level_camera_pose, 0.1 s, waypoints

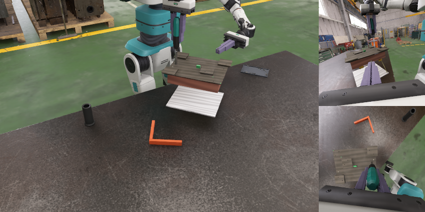R 78 484 1159, 0 100 0, -84 0 54, 27. L 301 617 1313, -74 14 -66, -67 1 74, 2. Base. Camera 802, 0 59 81, 100 0 0
R519621540500600500416500554027 L575654578426514434433501574002 B500500500

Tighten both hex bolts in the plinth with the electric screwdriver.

R519621540500600500416500554017 L575654578426514434433501574000
